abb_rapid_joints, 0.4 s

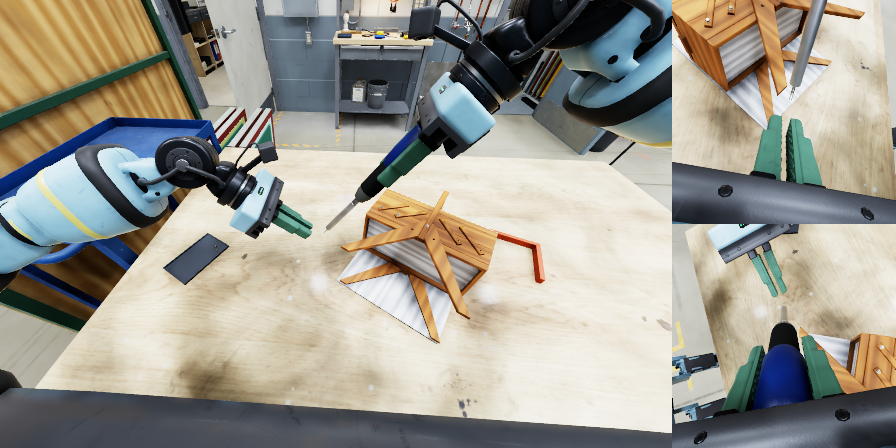R joints 124 37 -71 104 -67 78 -8, 469 -56 363, 0 57 -82, 98 -16 -11, 34. L joints 100 49 -71 113 -74 59 -33, 470 80 223, 0 -73 -68, -100 0 1, 6. Torso joints 403. Base. Head 3 48. Camera 194 4 547, 67 4 -74, 5 -100 0
T_ROB_R: MoveAbsJ [124.2,37.4,-71.4,104.1,-66.6,77.8,-8.1], vmax, fine, tool0;
T_ROB_R: g_MoveTo 34.0;
T_ROB_L: MoveAbsJ [100.0,48.7,-70.6,112.5,-73.7,59.3,-32.8], vmax, fine, tool0;
T_ROB_L: g_MoveTo 6.4;
Set_torso [403.3];
Set_base [0.0,0.0,0.0];
Set_head [3.1,47.8];

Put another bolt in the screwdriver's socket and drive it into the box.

T_ROB_R: MoveAbsJ [132.1,39.0,-73.6,98.2,-63.7,91.4,2.7], vmax, fine, tool0;
T_ROB_R: g_MoveTo 24.3;
T_ROB_L: MoveAbsJ [104.6,54.2,-69.3,109.9,-68.7,68.6,-22.9], vmax, fine, tool0;
T_ROB_L: g_MoveTo 8.2;
Set_base [0.0,-0.1,0.0];
